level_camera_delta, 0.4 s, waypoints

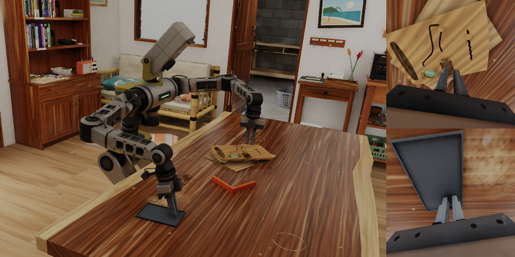R -25 652 1059, 25 97 -6, 21 1 98, 10. L 310 576 1590, -2 100 -7, 96 0 -27, 14. Base. Camera 669, 2 31 95, 100 -6 0

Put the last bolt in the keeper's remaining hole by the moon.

R500501500500500500501 L527500513500497500500 B500500500
